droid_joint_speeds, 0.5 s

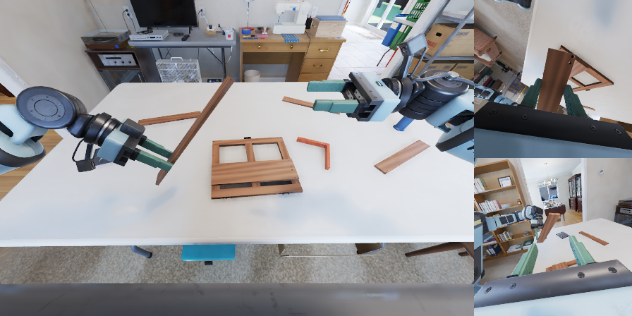R joints 108 64 -72 103 -14 47 -80, 523 -168 1083, 10 99 -5, 99 -10 4, 62. L joints 105 64 -71 115 118 -63 -23, 459 174 948, 0 -73 -69, 92 26 -29, 44. Torso joints 357. Base. Head 0 50. Camera 208 0 1253, 64 0 -77, 0 -100 0

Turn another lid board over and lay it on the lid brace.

[-0.32, -0.51, 0.14, -0.40, 0.77, 0.16, 0.19, 0.44, -0.12, -0.36, 0.05, 0.01, 0.04, 0.50, 0.33, 0.69, 0.008, 0.000, 0.000, 0.000, 0.00, 0.00]
